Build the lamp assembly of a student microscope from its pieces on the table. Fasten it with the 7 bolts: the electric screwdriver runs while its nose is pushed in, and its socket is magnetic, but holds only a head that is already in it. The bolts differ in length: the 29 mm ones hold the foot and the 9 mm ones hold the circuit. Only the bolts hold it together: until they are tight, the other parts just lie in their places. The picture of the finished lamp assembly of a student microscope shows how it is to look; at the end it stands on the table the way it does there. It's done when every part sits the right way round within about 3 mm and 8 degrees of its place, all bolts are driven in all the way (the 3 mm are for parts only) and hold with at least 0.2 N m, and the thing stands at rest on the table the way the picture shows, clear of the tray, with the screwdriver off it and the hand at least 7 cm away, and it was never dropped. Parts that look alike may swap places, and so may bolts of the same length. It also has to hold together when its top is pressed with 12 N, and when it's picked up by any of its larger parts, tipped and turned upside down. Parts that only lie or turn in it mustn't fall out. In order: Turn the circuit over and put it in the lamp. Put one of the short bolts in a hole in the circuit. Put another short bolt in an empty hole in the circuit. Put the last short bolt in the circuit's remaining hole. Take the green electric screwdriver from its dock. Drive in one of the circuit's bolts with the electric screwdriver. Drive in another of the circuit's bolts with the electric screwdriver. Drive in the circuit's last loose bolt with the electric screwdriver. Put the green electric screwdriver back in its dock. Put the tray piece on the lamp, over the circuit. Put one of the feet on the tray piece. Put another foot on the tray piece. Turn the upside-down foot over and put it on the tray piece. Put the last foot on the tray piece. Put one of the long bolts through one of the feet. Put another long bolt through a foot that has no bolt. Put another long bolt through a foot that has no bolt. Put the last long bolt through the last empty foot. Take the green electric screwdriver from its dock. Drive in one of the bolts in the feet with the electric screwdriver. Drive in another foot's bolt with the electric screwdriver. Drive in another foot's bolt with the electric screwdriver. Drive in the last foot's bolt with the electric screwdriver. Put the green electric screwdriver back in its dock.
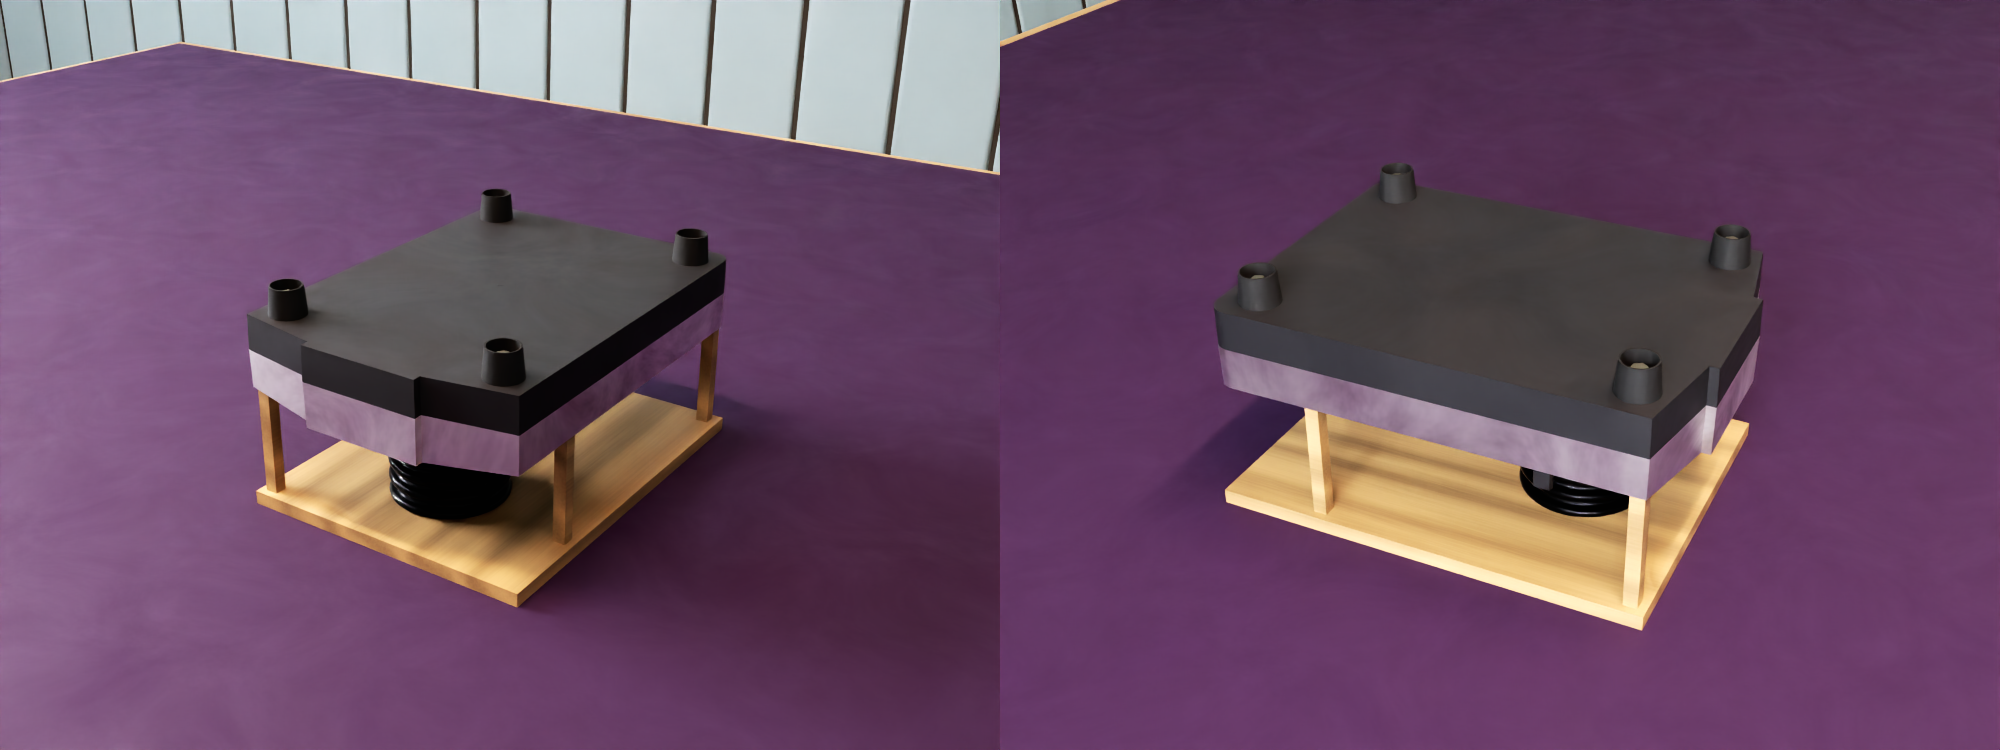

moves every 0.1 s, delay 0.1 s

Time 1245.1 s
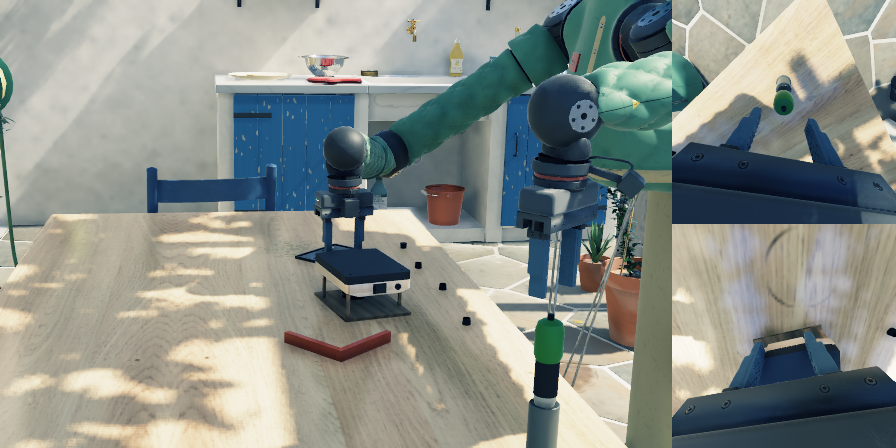C514 R505631719500600501594500535053e533598840 L567589530500600500432500427059e684511577

hold
hold
hold
hold
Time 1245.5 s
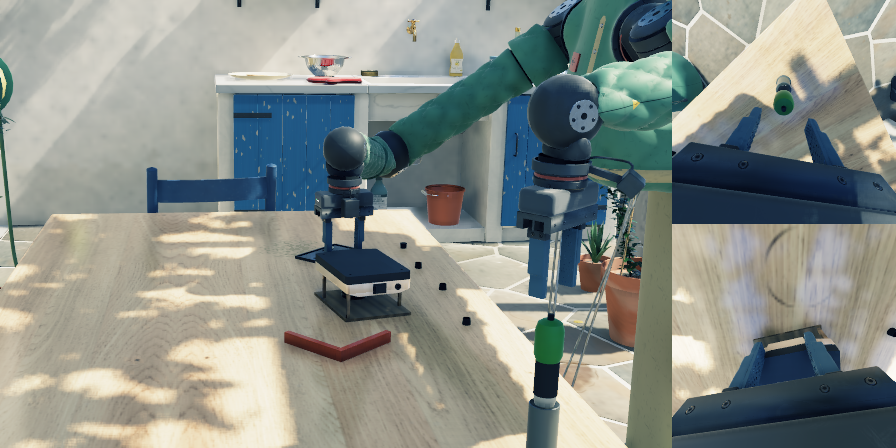C514 R505631719500600501594500535053e533598840 L567589530500600500432500427059e684511577

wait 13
R501500501500500500515
R501500501500500500510
hold
hold
R500497501
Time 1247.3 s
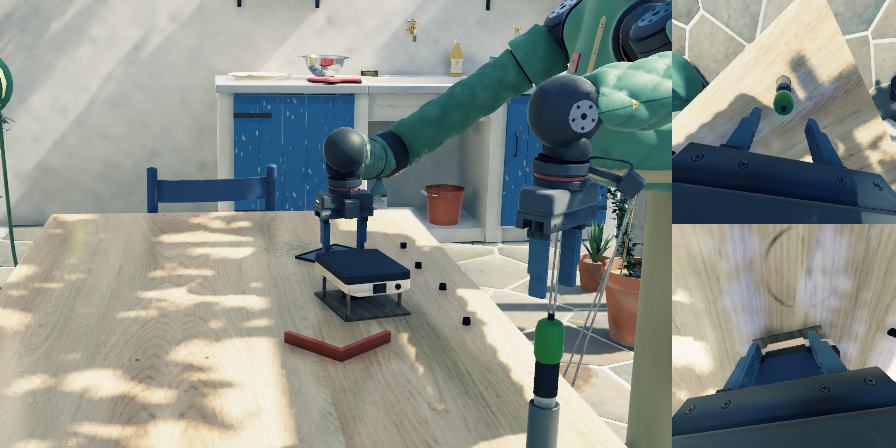C514 R505632719500600501594500535063e534598840 L567589530500600500432500427059e684511577

R500496502
R500493503
R500489503
R500485503e494492495
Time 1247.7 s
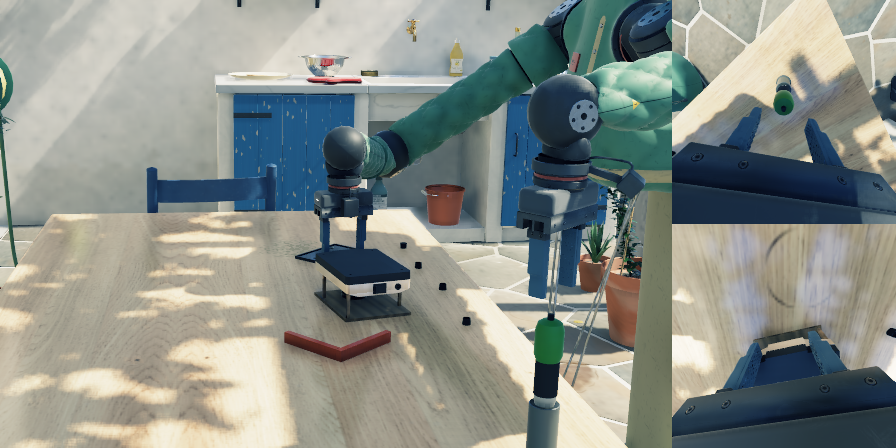C514 R504631720500600501594500535063e533598841 L567589530500600500432500427059e684511577

R501483503
R501484502
R501488501
R501492501
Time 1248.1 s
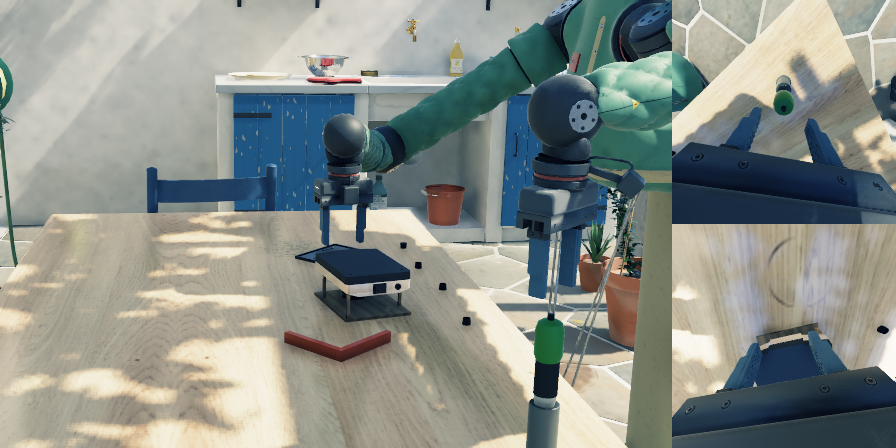C514 R504625720500600501594500535063e531595841 L567589530500600500432500427059e684511577

R501496501
hold
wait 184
R501498501
R504495501500499500500
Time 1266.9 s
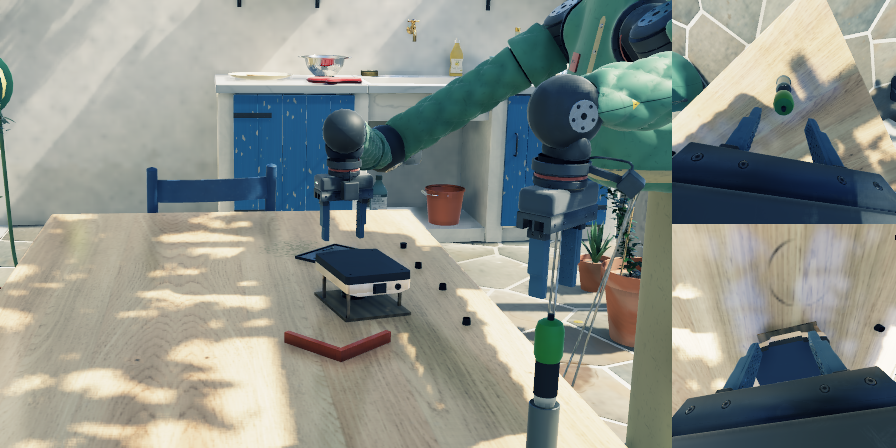C514 R504623720500600501594500535063e531595841 L567589530500600500432500427059e684511577

R509490502500498500500
R516485502500496500500
R523482503500493500462e492487499
R531482503500491500500e487479503
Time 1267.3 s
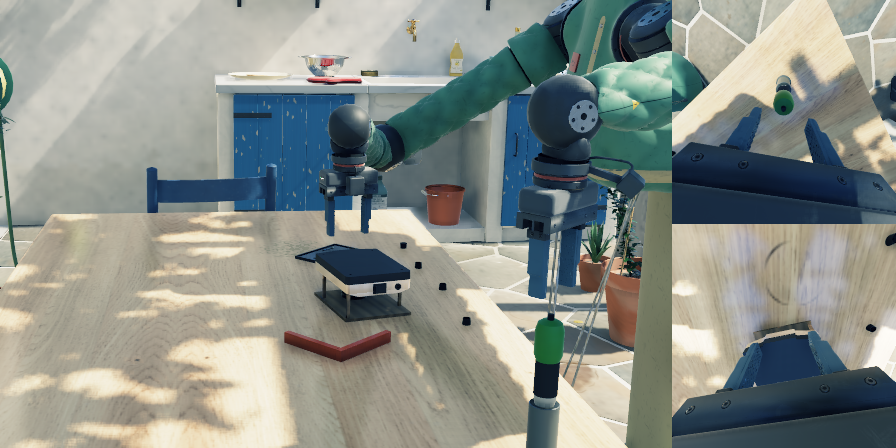C514 R508620720500600501592500538063e531594841 L567589530500600500432500427059e684511577

R537485504500490500500e486476504
R541492505500488500500
R543499505499488500500e500500499
R543508504499488499500
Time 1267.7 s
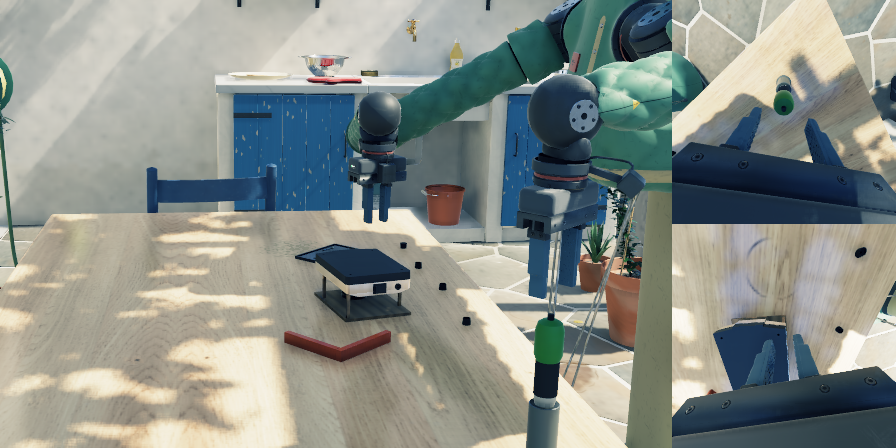C514 R523614721499600501585501552025e527587844 L568589530500600500432500427059e684511577

R540513504500488499500
R537518503500490499500
R535524503500490500500e507512497
R531527503500491500500
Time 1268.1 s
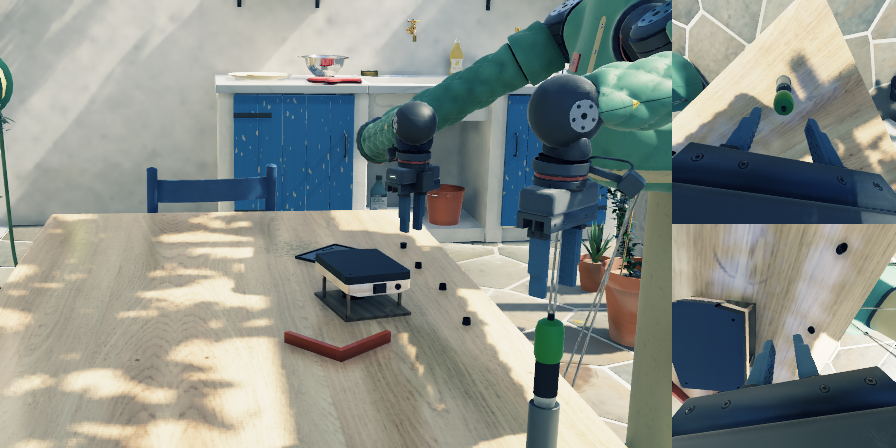C514 R541620722500600500575500566025e529591845 L568589530500600500432500427059e684511577

R528529503500492500500
R523527502500494499500
R518524502500495500500
R513517502499497500500
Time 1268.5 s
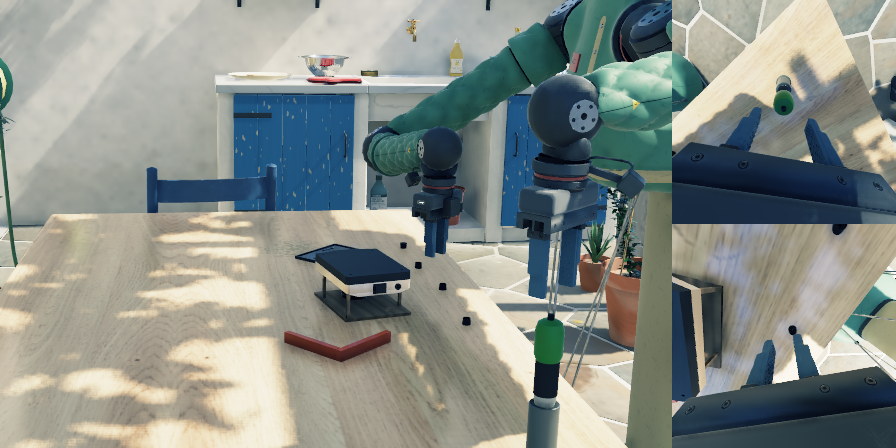C514 R553632722500600500566500575025e533597845 L567589530500600500432500427059e684511577

R508510502499498500500
R503504502
hold
hold
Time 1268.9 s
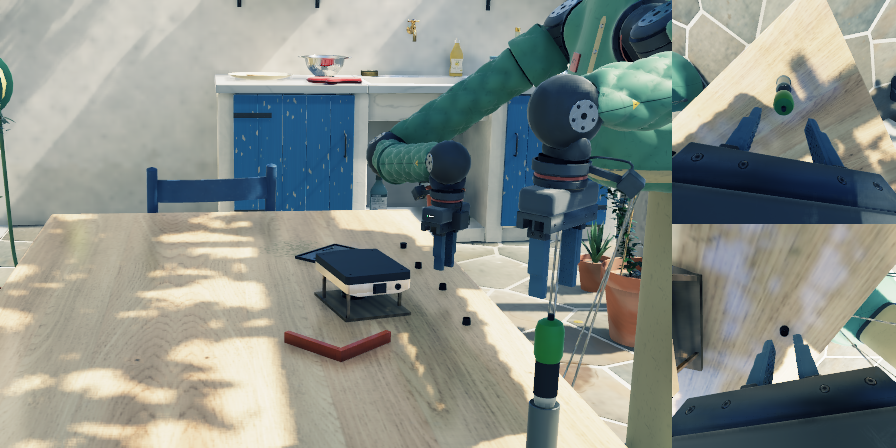C514 R556638722499600499563501577025e535600846 L567589530500600500432500427059e684511577

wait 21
R501499501
R501502501e498498496
R501505501
R500509501
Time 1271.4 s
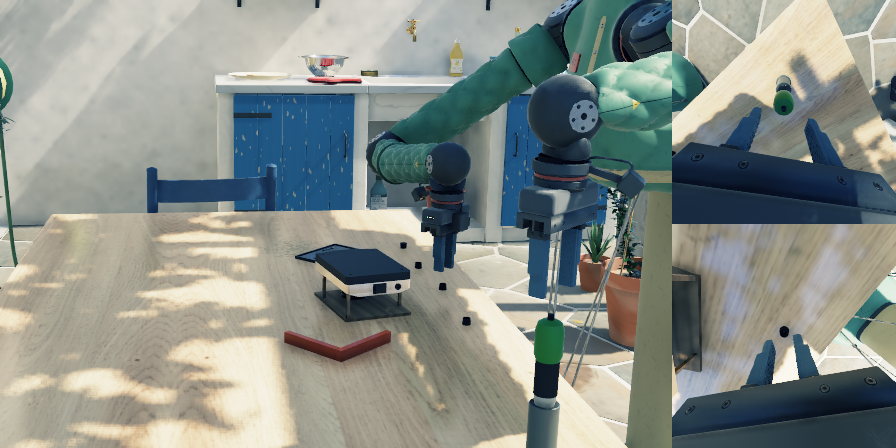C514 R556639722500600499564501577025e535600846 L567589530500600500432500427059e684511577

R501512501
R501514501
R501513502
R501510502
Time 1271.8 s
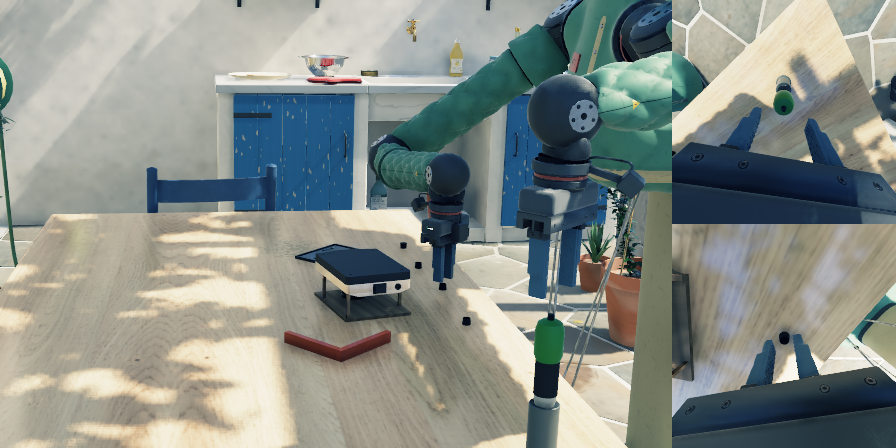C514 R556645722500600499564501577025e536601847 L567589530500600500432500427059e684511577

R501507501
R501503501
R501501501
hold
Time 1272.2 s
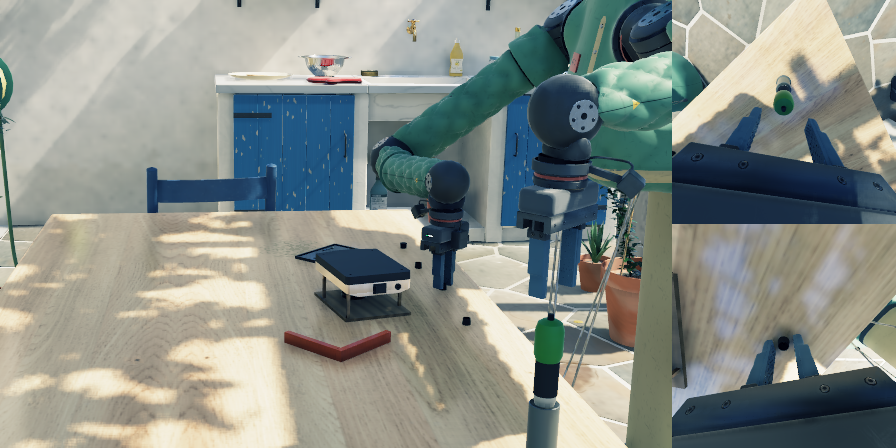C514 R556648723500600499564501577025e538603847 L567589530500600500432500427059e684511577

hold
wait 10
R500499501500500500497
hold
hold
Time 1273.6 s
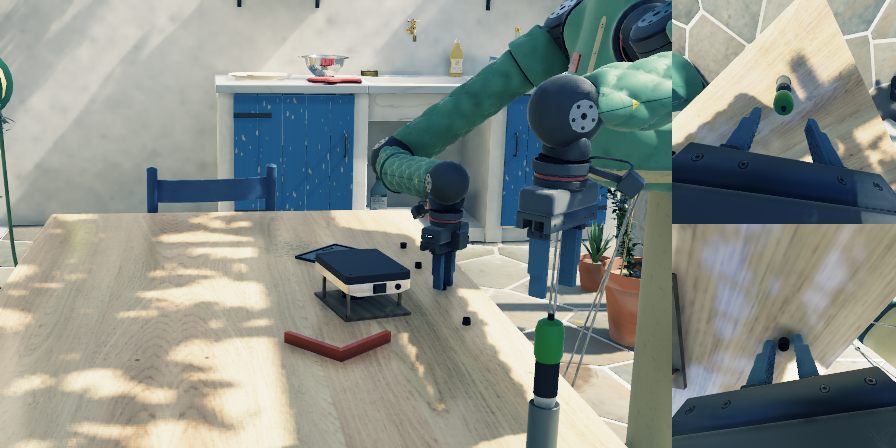C514 R556649723500600499564501577023e538603847 L567589530500600500432500427059e684511577

R501498501500500500497
hold
R501499501500500500497
R501499501
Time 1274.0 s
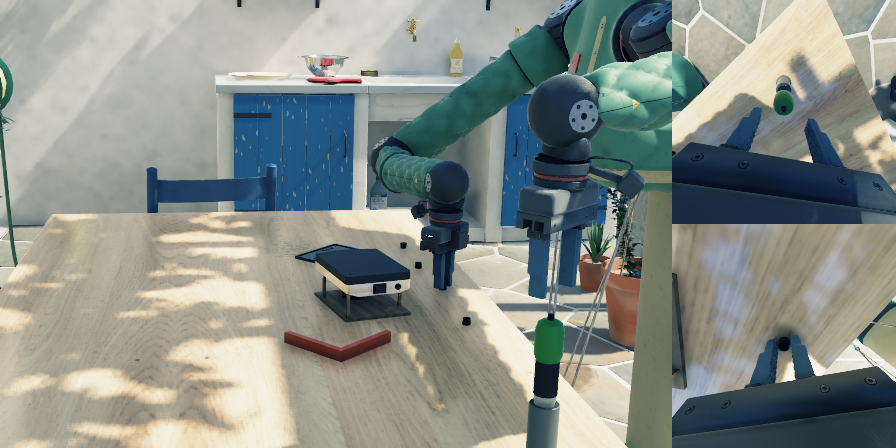C514 R556648723500600500564500577016e538603847 L567589530500600500432500427059e684511577

R501499501500500500497
hold
R501498501500500500497
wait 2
R500499501
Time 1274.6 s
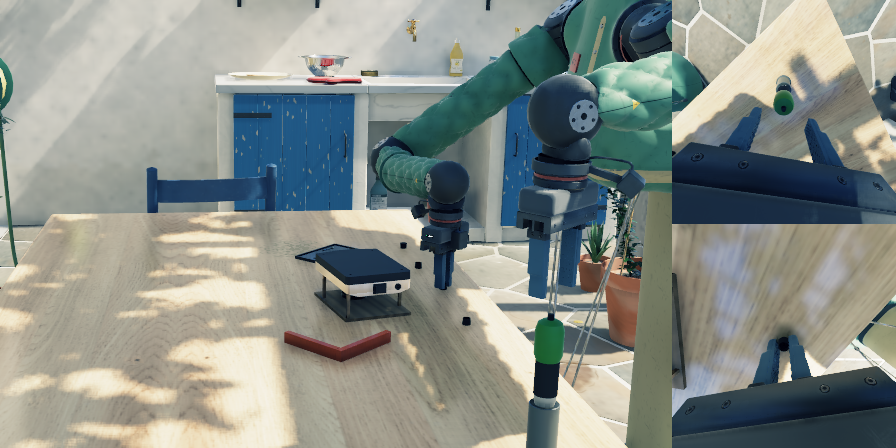C514 R556648723500600500564500577014e538603847 L567589530500600500432500427059e684511577

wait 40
R501498500
R501496500
R501493501
R501490501
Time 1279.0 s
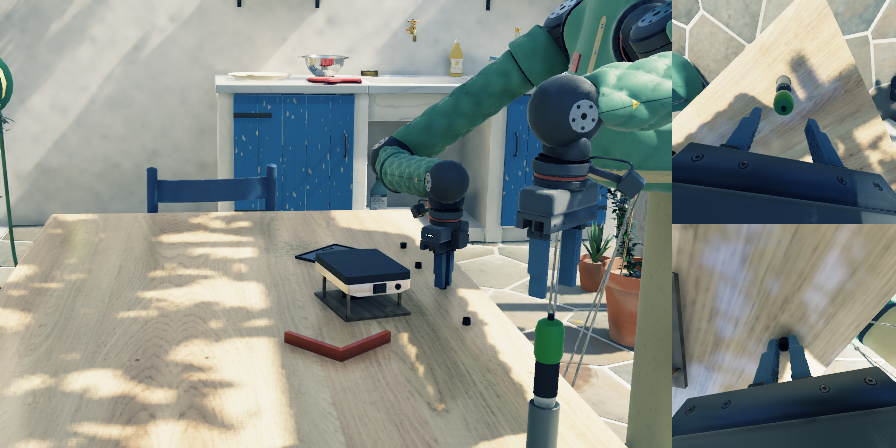C514 R556648722500600500564500577014e538603847 L567589530500600500432500427059e684511577

R499486501e494492495
R496481500
R492476500
R487472499
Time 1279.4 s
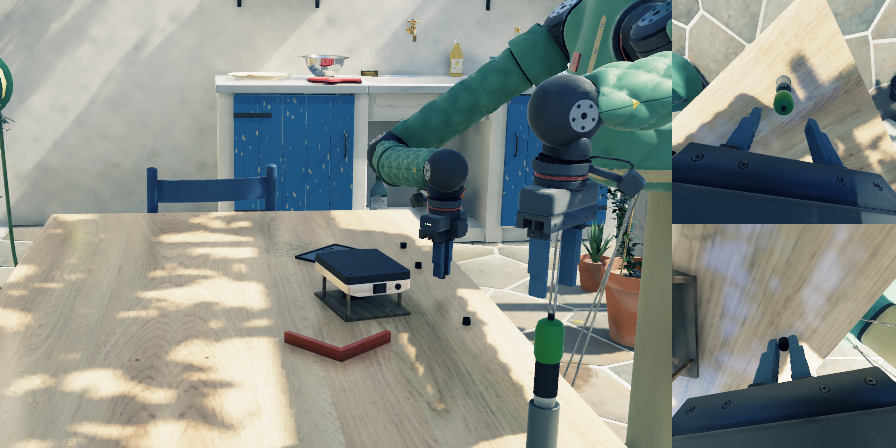C514 R555641722500600500564500577014e536600846 L567589530500600500432500427059e684511577

R481469497
R476468496
R471469496e485479492
R468472496
